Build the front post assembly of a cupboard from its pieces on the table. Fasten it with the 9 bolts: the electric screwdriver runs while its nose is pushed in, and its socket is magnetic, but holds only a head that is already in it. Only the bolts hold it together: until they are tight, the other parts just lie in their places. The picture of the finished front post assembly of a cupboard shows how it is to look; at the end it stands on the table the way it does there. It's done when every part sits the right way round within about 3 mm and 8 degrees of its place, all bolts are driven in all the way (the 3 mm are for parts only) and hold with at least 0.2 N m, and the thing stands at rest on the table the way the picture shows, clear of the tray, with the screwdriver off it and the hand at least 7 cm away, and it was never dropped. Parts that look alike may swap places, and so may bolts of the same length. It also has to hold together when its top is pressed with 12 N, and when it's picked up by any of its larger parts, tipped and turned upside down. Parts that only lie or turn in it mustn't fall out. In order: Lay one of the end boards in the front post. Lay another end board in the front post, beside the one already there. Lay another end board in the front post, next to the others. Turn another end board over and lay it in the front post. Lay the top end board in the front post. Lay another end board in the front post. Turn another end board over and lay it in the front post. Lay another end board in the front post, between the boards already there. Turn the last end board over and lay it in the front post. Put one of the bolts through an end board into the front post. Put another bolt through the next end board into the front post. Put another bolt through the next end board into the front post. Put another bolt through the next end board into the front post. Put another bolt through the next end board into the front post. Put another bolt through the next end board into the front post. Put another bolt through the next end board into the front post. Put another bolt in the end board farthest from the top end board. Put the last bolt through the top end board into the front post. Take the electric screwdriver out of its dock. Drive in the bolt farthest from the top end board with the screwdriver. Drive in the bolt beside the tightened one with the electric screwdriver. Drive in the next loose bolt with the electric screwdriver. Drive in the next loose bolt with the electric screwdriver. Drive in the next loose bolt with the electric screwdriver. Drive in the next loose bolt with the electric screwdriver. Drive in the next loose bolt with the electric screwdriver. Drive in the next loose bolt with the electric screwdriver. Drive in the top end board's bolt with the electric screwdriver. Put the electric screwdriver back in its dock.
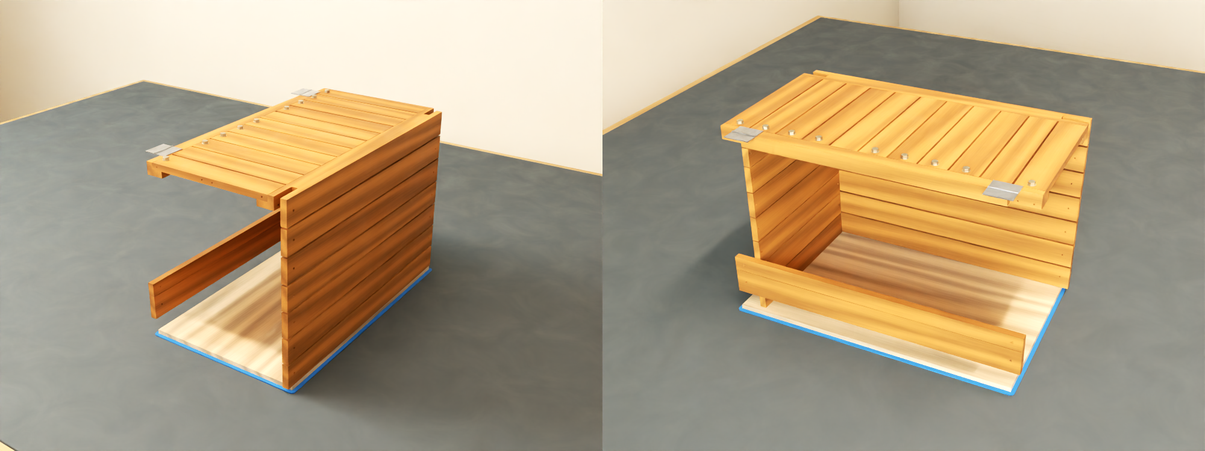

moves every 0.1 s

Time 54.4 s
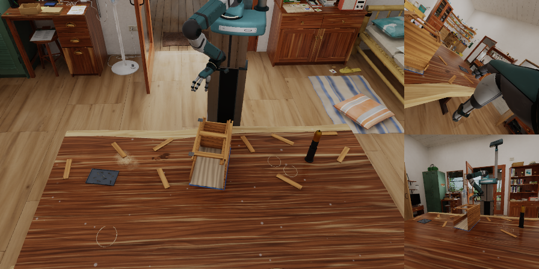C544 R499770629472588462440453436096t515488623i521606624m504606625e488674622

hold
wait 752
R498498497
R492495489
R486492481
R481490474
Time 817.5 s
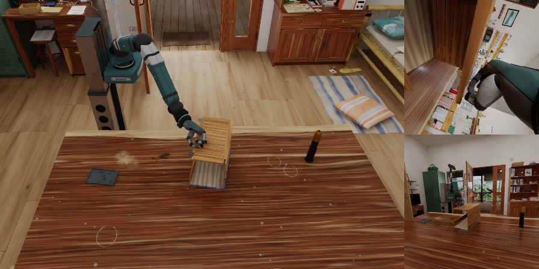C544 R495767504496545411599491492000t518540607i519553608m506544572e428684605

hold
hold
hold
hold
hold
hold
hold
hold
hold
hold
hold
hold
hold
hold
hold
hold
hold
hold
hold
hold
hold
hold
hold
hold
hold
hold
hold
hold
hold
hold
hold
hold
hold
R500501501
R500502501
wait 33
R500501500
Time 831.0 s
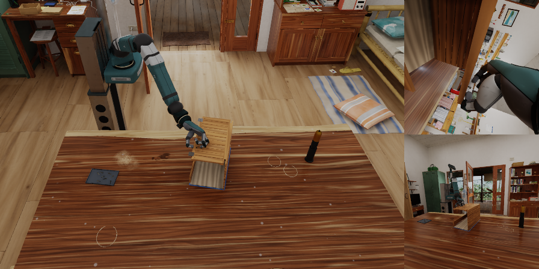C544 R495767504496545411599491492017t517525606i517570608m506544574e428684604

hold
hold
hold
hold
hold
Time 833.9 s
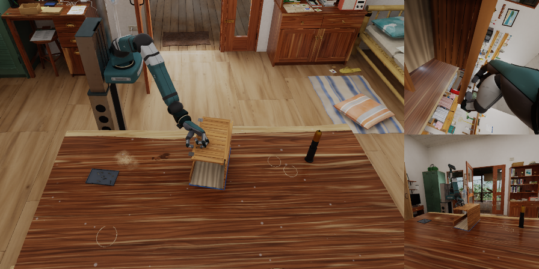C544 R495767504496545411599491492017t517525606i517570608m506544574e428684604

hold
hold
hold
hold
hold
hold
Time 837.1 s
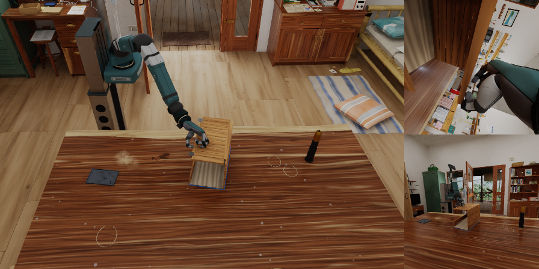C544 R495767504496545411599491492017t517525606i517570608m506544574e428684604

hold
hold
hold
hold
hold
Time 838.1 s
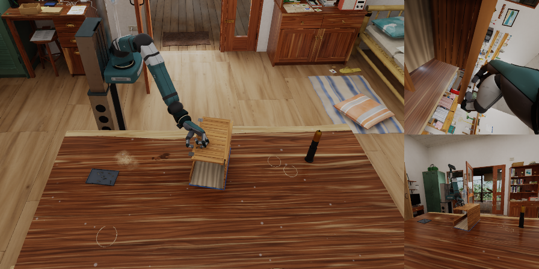C544 R495767504496545411599491492017t517525606i517570608m506544574e428684604

hold
hold
hold
hold
hold
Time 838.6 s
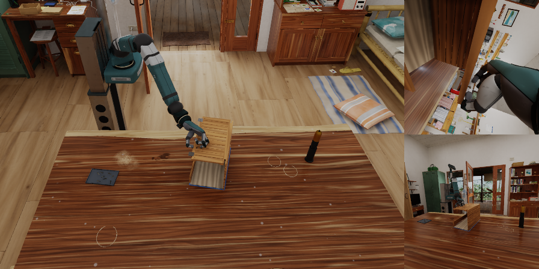C544 R495767504496545411599491492017t517525606i517570608m506544574e428684604

hold
hold
hold
hold
hold
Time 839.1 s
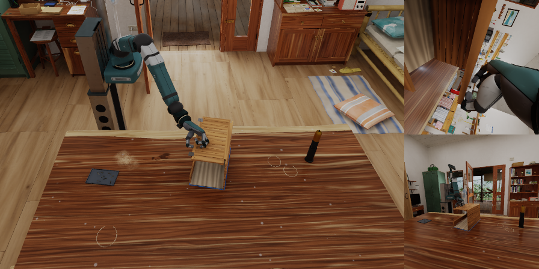C544 R495767504496545411599491492017t517525606i517570608m506544574e428684604

hold
hold
hold
hold
hold
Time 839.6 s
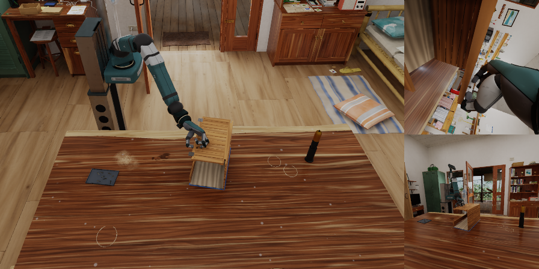C544 R495767504496545411599491492017t517525606i517570608m506544574e428684604

hold
hold
hold
hold
hold
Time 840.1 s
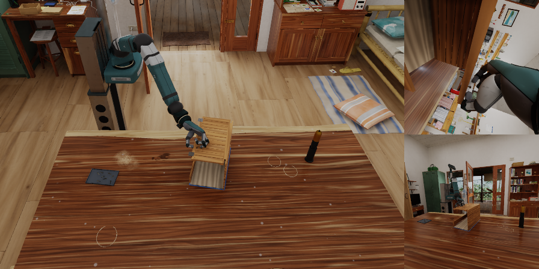C544 R495767504496545411599491492017t517525606i517570608m506544574e428684604

hold
hold
hold
hold
hold
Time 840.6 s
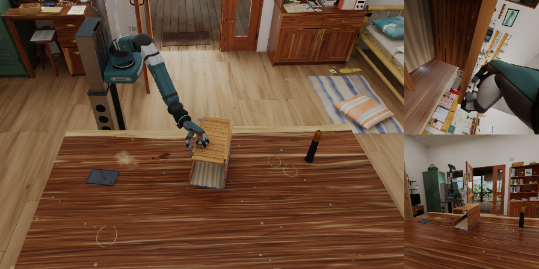C544 R495767504496545411599491492017t517525606i517570608m506544574e428684604

hold
hold
hold
hold
hold
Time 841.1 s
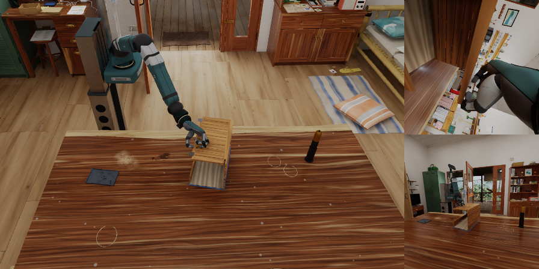C544 R495767504496545411599491492017t517525606i517570608m506544574e428684604

hold
hold
hold
hold
hold
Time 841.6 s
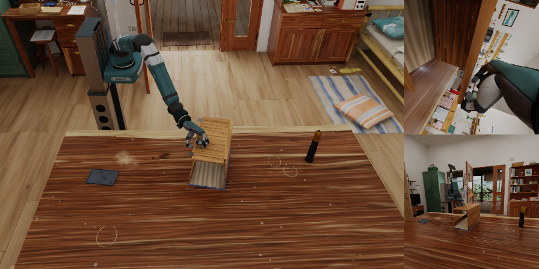C544 R495767504496545411599491492017t517525606i517570608m506544574e428684604

hold
hold
hold
hold
hold
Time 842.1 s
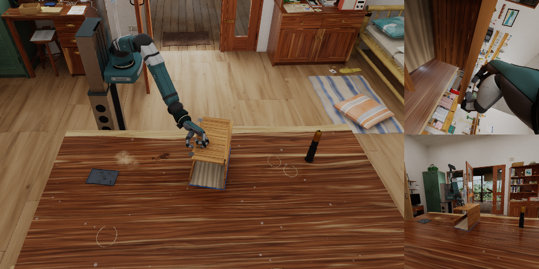C544 R495767504496545411599491492017t517525606i517570608m506544574e428684604

hold
hold
hold
hold
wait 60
R499494501
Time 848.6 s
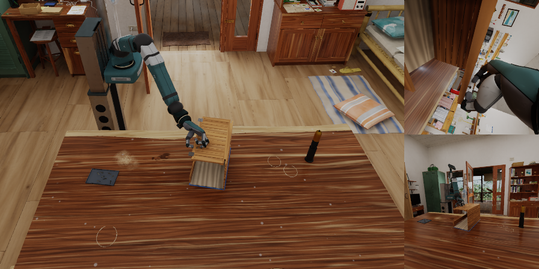C544 R495767504496545411599491492017t517525606i517570608m506544574e428684604

R499487501
R495484498501501499500
R490486495503503499500i500499500
R481491491505505498500t500501500
R473494488507507496500t500502500i500498500
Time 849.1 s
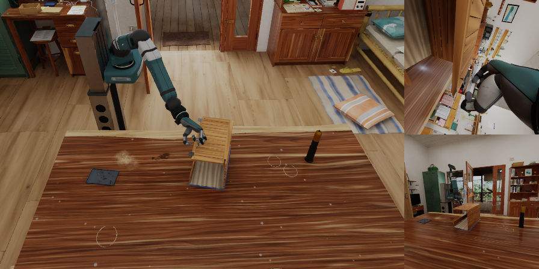C544 R490761502494548413599489487016t517525606i517569608m506544574e425679606

R466496485509509494500t500503499i500497499m500500499
R460497483510511493500t500507498i501493497m500500497
R456498482511512493500t501513495i502488494
R454499483511513493500t502515494i503487493m500500497
R453499484510513493500t502511496i502491496m500500497
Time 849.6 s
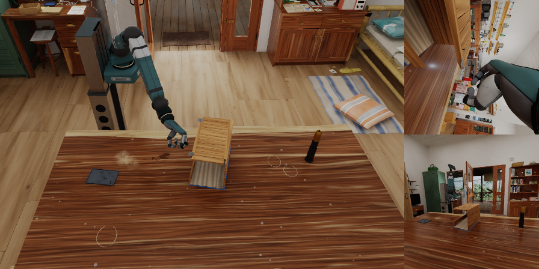C544 R469760495485565425592481465000t518538602i519557602m506544571e416675603

R453500485510513493500t501505499i500496500m500500497
R453500486509513493500t499490506i498508506m500500502
R453500488509513492500t499490505i498508506m500500502
R454500491509514492500m500500502
R454498493509514492500t500498501i500501501m500500504
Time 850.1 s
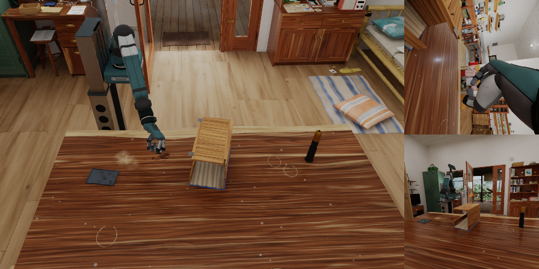C544 R444761490479579442577477441005t518533606i518562608m506544571e406672601

R454497493508514492500t500502499i500498499m500500503
R454497493508514492500t501506498i501494498m500500499
R454499493508514492500t501510496i502491496m500500497
R454500494507514492500t501512495i502489495m500500497
R454503497507514492500t501510495m500500497
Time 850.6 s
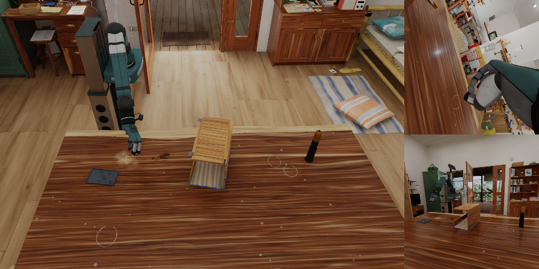C544 R420761488480589459555476420000t519541603i520553604m506544571e397669601

R454505499507514492500t500506497i500495498m500500497
R454512500506514492500t499495503i499505504m500500502
R454520500506514492500t499494503m500501504
R459529501506514492500
R464533501505512493500m500500502
